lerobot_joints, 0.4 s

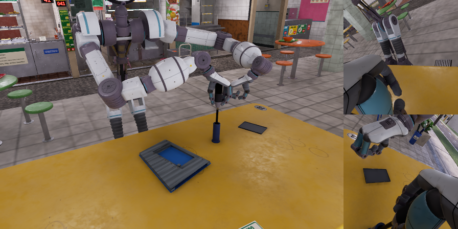R joints 77 -1 -68 91 50 -76 9, 587 342 998, 2 -5 -100, 35 94 -4, 23, tips 21 29 153, 33 71 154, 10 75 155. L joints 55 77 -48 90 110 -102 -124, 480 560 932, 0 0 -100, 71 71 0, 0, tips 24 -44 133, 27 -73 135, 9 -54 92. Torso joints 518. Base. Camera 1529 -368 1458, -83 38 -42, 43 90 -3
{"right_j1.pos": 76.9, "right_j2.pos": -0.5, "right_j3.pos": -68.4, "right_j4.pos": 91.3, "right_j5.pos": 50.0, "right_j6.pos": -75.6, "right_j7.pos": 9.4, "right_grip.pos": 19, "right_thumb_x.pos": 21.4, "right_thumb_y.pos": 29.3, "right_thumb_z.pos": 152.7, "right_index_x.pos": 33.0, "right_index_y.pos": 70.7, "right_index_z.pos": 153.9, "right_middle_x.pos": 9.7, "right_middle_y.pos": 74.6, "right_middle_z.pos": 154.6, "left_j1.pos": 54.8, "left_j2.pos": 76.7, "left_j3.pos": -48.0, "left_j4.pos": 90.4, "left_j5.pos": 109.9, "left_j6.pos": -101.6, "left_j7.pos": -123.9, "left_grip.pos": 0, "left_thumb_x.pos": 24.3, "left_thumb_y.pos": -43.7, "left_thumb_z.pos": 132.8, "left_index_x.pos": 26.8, "left_index_y.pos": -73.5, "left_index_z.pos": 135.1, "left_middle_x.pos": 9.0, "left_middle_y.pos": -54.1, "left_middle_z.pos": 92.4, "t1.pos": 517.7, "forward.pos": 0.0, "left.pos": 0.0, "turn_left.pos": 0.0}

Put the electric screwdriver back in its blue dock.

{"right_j1.pos": 76.5, "right_j2.pos": -0.5, "right_j3.pos": -68.6, "right_j4.pos": 91.2, "right_j5.pos": 49.7, "right_j6.pos": -75.3, "right_j7.pos": 9.4, "right_grip.pos": 7, "right_thumb_x.pos": 24.7, "right_thumb_y.pos": 61.8, "right_thumb_z.pos": 142.8, "right_index_x.pos": 30.2, "right_index_y.pos": 55.3, "right_index_z.pos": 147.7, "right_middle_x.pos": 7.8, "right_middle_y.pos": 56.7, "right_middle_z.pos": 145.9, "left_j1.pos": 54.8, "left_j2.pos": 76.7, "left_j3.pos": -48.0, "left_j4.pos": 90.5, "left_j5.pos": 109.9, "left_j6.pos": -101.5, "left_j7.pos": -123.8, "left_grip.pos": 0, "left_thumb_x.pos": 24.3, "left_thumb_y.pos": -43.6, "left_thumb_z.pos": 132.8, "left_index_x.pos": 27.6, "left_index_y.pos": -73.0, "left_index_z.pos": 135.3, "left_middle_x.pos": 8.9, "left_middle_y.pos": -54.9, "left_middle_z.pos": 91.8, "t1.pos": 517.8, "forward.pos": 0.1, "left.pos": 0.0, "turn_left.pos": 0.0}
